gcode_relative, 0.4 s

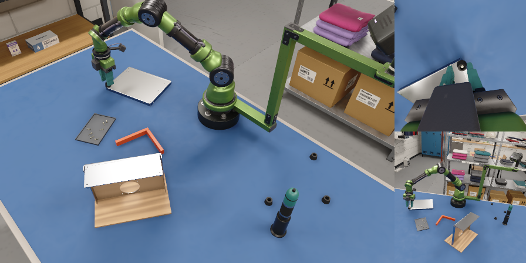R 223 -445 49, 1 -4 -100, 2 -100 4, 33. Camera 737 624 913, -49 -49 -72, -72 70 1

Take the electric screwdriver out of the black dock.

G91 G1 X3.5 Y62.1 Z49.0 A0.0 B-2.5 C10.8 S41.8
